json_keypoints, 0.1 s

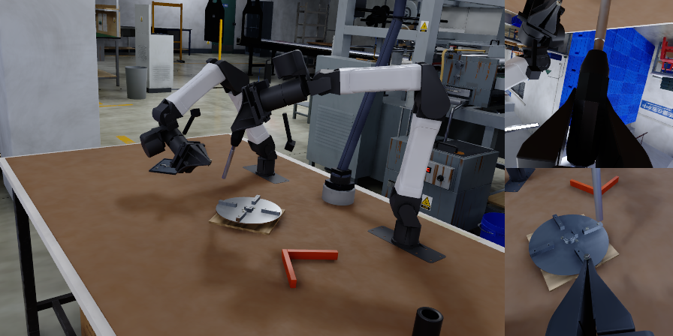R 387 -153 133, -9 90 -42, 97 18 18, 1. L 378 -30 259, 58 -71 -38, 77 64 -2, 29. Camera 1032 922 531, -57 -76 -31, -81 58 6
{"right": {"points": [398.3, -262.0, 183.2, 377.1, -155.4, 131.1, 397.8, -151.5, 135.0]}, "left": {"points": [307.5, 55.4, 305.3, 396.4, -14.7, 258.7, 359.0, -45.9, 259.7]}}

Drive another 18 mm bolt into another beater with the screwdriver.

{"right": {"points": [398.3, -262.0, 183.3, 377.9, -155.4, 131.3, 397.2, -151.8, 134.9]}, "left": {"points": [295.2, 42.4, 308.4, 373.6, -46.1, 280.2, 341.4, -66.4, 280.1]}}
